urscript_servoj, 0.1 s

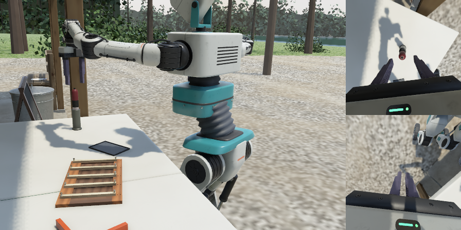R joints 95 79 -87 128 95 -96 49, 339 -329 938, 0 0 -100, 0 100 0, 14. L joints 94 25 -73 49 80 -106 23, 612 260 1000, 0 0 -100, 0 -100 0, 70. Torso joints 333. Base. Camera -715 1165 1257, 60 -76 -26, -78 -63 2
servoj([1.6537, 1.3770, -1.5150, 2.2263, 1.6645, -1.6702, 0.8560]) # right
rq_move(227) # right
servoj([1.6320, 0.4384, -1.2824, 0.8602, 1.4021, -1.8460, 0.4020]) # left
rq_move(116) # left
set_torso([0.333])
set_base([0.000, 0.000, 0.0000])

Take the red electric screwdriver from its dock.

servoj([1.6281, 0.4397, -1.2822, 0.8628, 1.4010, -1.8430, 0.4029]) # left
